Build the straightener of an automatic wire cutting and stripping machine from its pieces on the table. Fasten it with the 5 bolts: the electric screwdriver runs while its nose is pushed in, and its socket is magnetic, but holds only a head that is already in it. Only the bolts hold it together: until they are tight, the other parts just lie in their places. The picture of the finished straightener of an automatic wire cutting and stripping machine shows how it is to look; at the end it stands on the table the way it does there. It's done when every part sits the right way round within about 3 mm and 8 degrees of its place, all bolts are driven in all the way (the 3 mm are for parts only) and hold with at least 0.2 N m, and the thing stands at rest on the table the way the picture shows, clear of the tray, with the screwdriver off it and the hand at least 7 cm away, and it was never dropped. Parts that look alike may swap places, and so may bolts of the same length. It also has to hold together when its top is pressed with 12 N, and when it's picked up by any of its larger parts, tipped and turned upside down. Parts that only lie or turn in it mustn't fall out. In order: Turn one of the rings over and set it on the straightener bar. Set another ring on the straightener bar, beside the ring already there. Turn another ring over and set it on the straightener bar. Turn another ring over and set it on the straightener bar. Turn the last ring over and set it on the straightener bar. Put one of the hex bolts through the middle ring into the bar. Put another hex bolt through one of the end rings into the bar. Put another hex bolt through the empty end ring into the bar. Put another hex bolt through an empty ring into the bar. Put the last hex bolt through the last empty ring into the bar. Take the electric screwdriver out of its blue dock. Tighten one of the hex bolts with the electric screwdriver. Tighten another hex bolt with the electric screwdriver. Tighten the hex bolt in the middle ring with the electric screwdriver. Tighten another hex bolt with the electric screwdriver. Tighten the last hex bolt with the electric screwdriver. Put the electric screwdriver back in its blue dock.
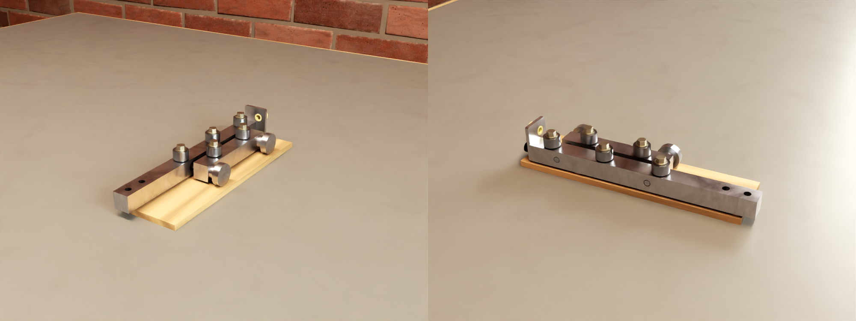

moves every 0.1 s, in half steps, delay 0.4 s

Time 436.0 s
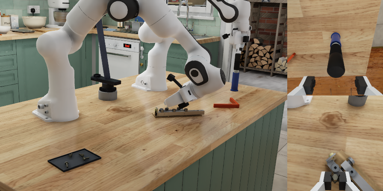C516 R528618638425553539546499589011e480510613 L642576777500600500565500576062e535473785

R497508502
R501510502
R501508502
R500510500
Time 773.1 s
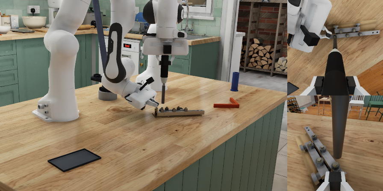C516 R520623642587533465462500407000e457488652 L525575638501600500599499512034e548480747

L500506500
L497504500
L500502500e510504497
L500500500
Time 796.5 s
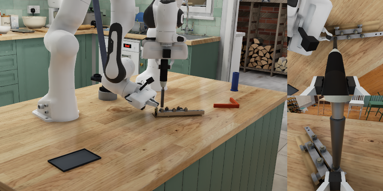C516 R520623642587533465462500407000e457488652 L525578639500600499599500512034e550481747

R500468497501504502500 L601466510500488500500e519500528
R499464493501508504500 L605472514500488500500
R499466488502514506500 L606474519500488500500
R496466482505522509530 L607476523500488500500
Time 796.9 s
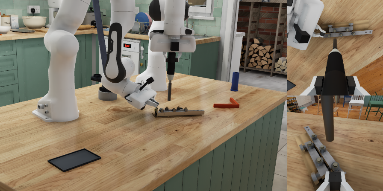C516 R520622642587534465462500407000e455487651 L537569639500600500599500516034e550479753

R492468471507528512500 L609476526500488500500
R492468463510532513500 L606478531502490499500
R491474459510534513500 L603478534502488499500
R490478457510536513500 L601478538500488500500e517504528
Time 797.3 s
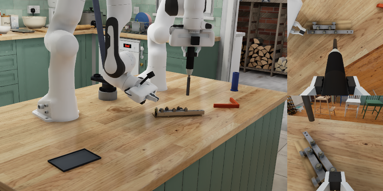C516 R519616641584536460457500410000e450482647 L556564642500600500597500523034e554479758

R487482454511536511500 L599480542500488500500
R487484454511534511500 L598482548500488500500
R489486453513534510500 L592482553502490499500
R489488453513536510500 L588482558502488499500
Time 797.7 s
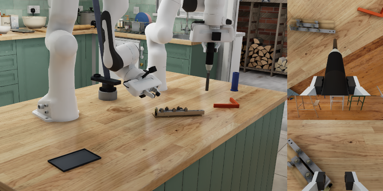C516 R517609632568547443436500423030e440477639 L581559649500600500595500532034e558480765

R486490453515536509500 L586482565500488500500e510504538
R485490451515534509500 L584486572500488500500
R486490450515534506500 L579490575500490500500
R487492451515534506500 L569490575500490500500
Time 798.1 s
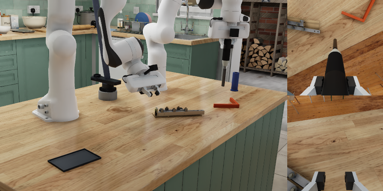C516 R515606624550556434420500440030e436475635 L599556658500600500592500539034e560480769

R487494451517536505500 L566490581500488500500
R487494451517536505500 L564488585502488499500
R487494451515534503500 L560490590502488499500
R487494454516534500500 L555492594500488500500
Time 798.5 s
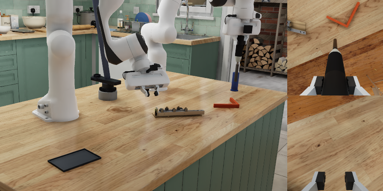C516 R512604614529566430408500462030e433474631 L616553672500600499589500546034e561481778

R487494454516534500500 L551492597500488500500
R487494451517534499500 L545492600500490500500
R489496453517534499500 L539494602500490500500
R489496453516536498500 L534496605501488502500
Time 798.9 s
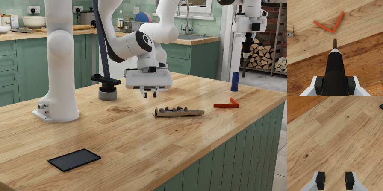C516 R509602602507575434401500490030e431473628 L631551693500600500584500554034e559482789

R487496454515534496500 L524498606501488502500
R487496451515534496500 L519500605500488500500
R490496455516534495500 L517504606500488500500
R490498455515534493500 L514504606500488500500
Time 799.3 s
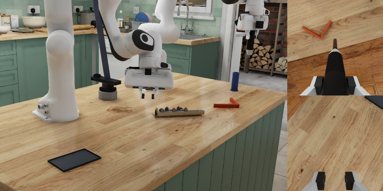C516 R506601592492583445401500515030e430473625 L640550714500600499580500560034e555484800

R490496455514534492500 L510506607500488500500
R490496455514534492500 L505508610500488500500
R490498455514534492500 L501510611501488502500
R490498455513534490500 L495512608501490502500
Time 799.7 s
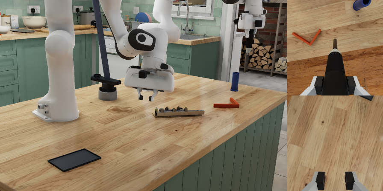C516 R504601582482589458408500540030e430474623 L645551736500600499574500567034e549486812

R490498455511536489500 L490516601500492500500
R490496455511534489500 L489520587500492500500
R489496453511534489500 L489520564
R489496453510534487500 L492520539
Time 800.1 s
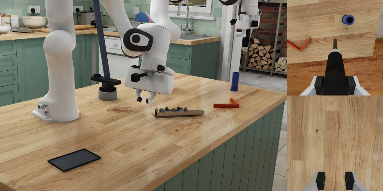C516 R502600574479593471419500559030e431474621 L645553756500600499569500573034e543489819

R489496453507534487500 L497518522
R490494455507534487500 L499512508
R490494455506534485500
R491494453506534485500
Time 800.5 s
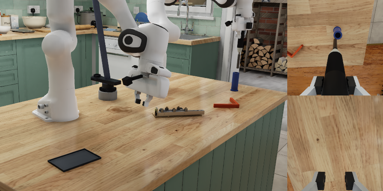C516 R500599564481597484437500578030e432474619 L643557774500600499565501576034e535492826

R491496453506534485500 L500498500
R490496455505532486500
R494496459503526488500
R495496461500520490500
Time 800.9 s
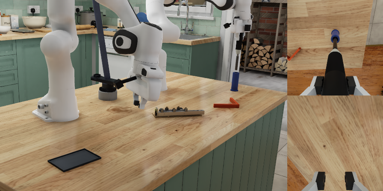C516 R497598553489599495461500592030e432475616 L643560777500600499565501576034e534493827

R493496465499512493500
R493496472500506497500
hold
R500500497
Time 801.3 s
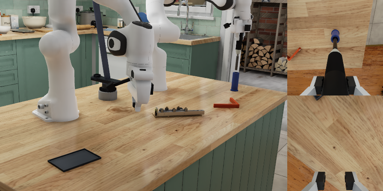C516 R496597545497600500480500598030e433476614 L643560777500600499565501576034e534493827

hold
R500500500
hold
hold
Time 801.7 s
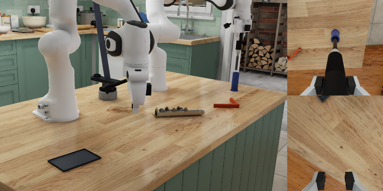C516 R495597539500600500486500599030e435476613 L643560777500600499565501576034e534493827

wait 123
L500506500
L502514499
L502522499
L500524497
L499526498
L499528498
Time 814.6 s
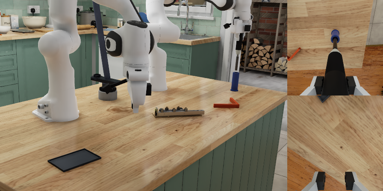C516 R495597539500600500486500599030e435476613 L643561778500600499565501576034e534493827

L500540500
L500556500
L500566500
L502570499
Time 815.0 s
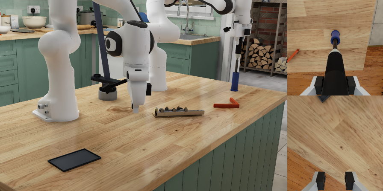C516 R495597539500600500486500599030e435476613 L643567777500600499565501576034e536494827

L500564500
L500554500
L500536500
L500522500
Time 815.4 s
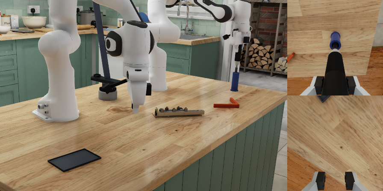C516 R495597539500600500486500599030e435476613 L643581777500600499565501576034e540495827

L500510500
L500506500
hold
hold
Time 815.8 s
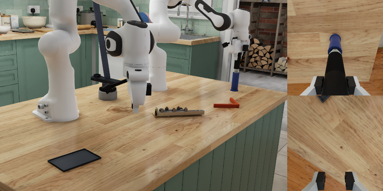C516 R495597539500600500486500599030e435476613 L643590777500600499565501576034e543496828

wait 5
L501502502502498499518
hold
hold
hold
L499496498
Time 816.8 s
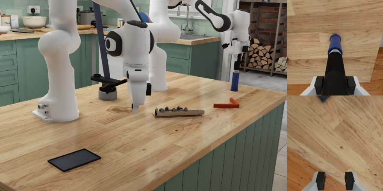C516 R495597539500600500486500599030e435476613 L643590777500600499565501576034e543496828

L499488498e493504508
L499474498
L500458500
L502446499
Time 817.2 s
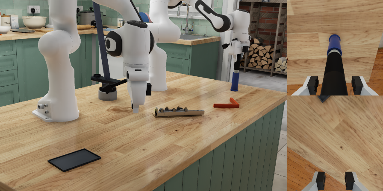C516 R495597539500600500486500599030e435476613 L643590777500600500564500577052e543496827

L501440502
L501444502
L501456502
L502474499498502501500
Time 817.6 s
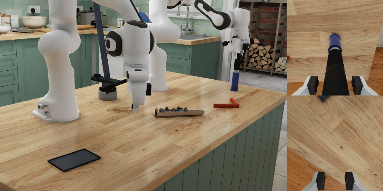C516 R495597539500600500486500599030e435476613 L643585777501600500564500577052e541496828

L502488499
hold
L500500500
hold
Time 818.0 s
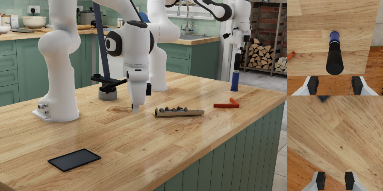C516 R495597539500600500486500599030e435476613 L643574777501600500564500577052e537494827

hold
hold
hold
hold
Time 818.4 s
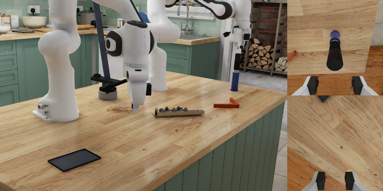C516 R495597539500600500486500599030e435476613 L643573777500600499565501576052e537494828

hold
hold
hold
hold
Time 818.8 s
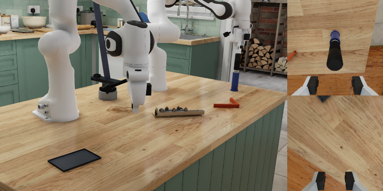C516 R495597539500600500486500599030e435476613 L643573777500600499565501576052e537494828

hold
hold
hold
hold
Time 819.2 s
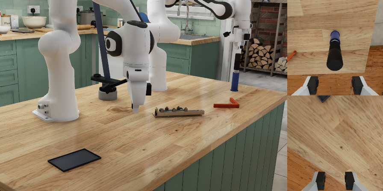C516 R495597539500600500486500599030e435476613 L643573777500600499565501576052e537494828

done
